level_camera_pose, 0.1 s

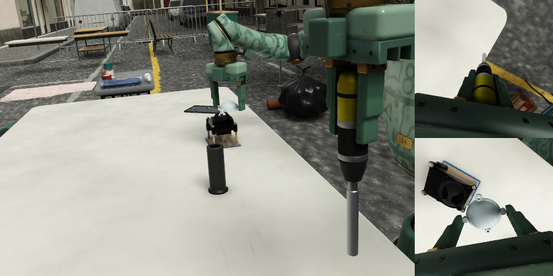R 40 288 1191, 1 100 -1, 78 -1 -62, 80. L 143 137 427, 0 100 0, 40 0 -92, 31. Base. Camera 428, -2 31 95, 100 8 0
R510572548501600499578499438080 L536534357500600500540500408031 B500500500

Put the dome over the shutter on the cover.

R506571558501600500580499440074 L536534357500600500540500408021
